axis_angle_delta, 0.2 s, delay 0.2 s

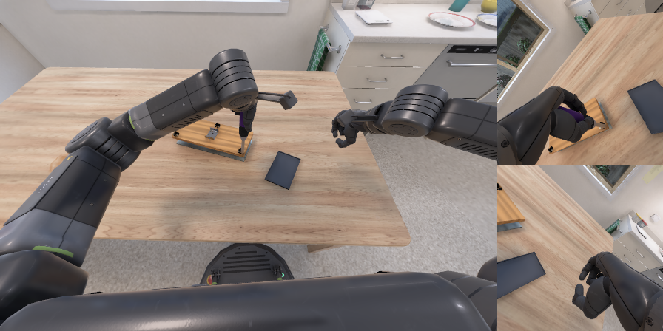R 432 -299 163, 0 0 -100, 100 0 0, 1, tips 17 35 106, 18 59 107, 6 43 74, -10 40 66, -21 39 60. L 476 -22 199, 1 10 -100, -96 27 2, 11, tips 28 -36 121, 24 -60 124, 7 -64 124, -11 -42 56, -22 -42 51. Base. Head -3 53. Camera 104 -7 559, 53 -3 -84, -6 -100 0

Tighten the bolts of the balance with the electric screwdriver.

right position: 0.1 0.0 0.0; rotation: -0.09 0.99 -0.13 0.1; thumb: 0.0 0.0 0.0; index: 0.0 0.0 0.0; middle: 0.0 0.0 -0.1; ring: 0.0 0.0 0.0; little: 0.0 0.0 0.0
left position: -0.2 0.3 0.0; rotation: 0.73 0.68 0.05 1.4; gripper: 0.0; thumb: -1.0 -1.5 -0.6; index: -0.2 0.8 -0.3; middle: -0.1 1.0 -0.4; ring: 0.1 0.0 0.0; little: 0.1 0.0 0.0
base: 0.0 0.0 0.0
